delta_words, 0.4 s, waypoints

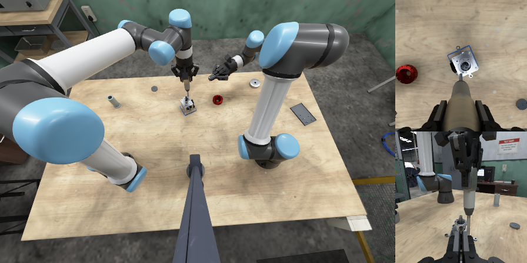R 87 653 613, -85 12 -52, -52 0 85, 2. L -60 590 549, 0 100 1, -100 0 -6, 37. Camera 839, 0 92 38, 100 0 0

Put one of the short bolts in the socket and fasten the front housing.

R right 0 close 2 L right 31 up 128 away 13 tipaway 0 close 9
